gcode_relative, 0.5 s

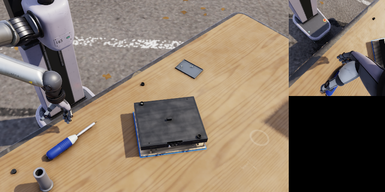R 420 -241 851, -4 -61 -79, 8 79 -61, 81, tips 13 -11 103, 17 89 104, 3 89 105, -11 90 102. Base. Camera 1143 -439 1788, -47 44 -77, 67 75 1

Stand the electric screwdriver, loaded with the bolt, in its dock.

G91 G1 X39.2 Y-2.8 Z7.6 A19.8 B-6.4 C-41.6 S80.6
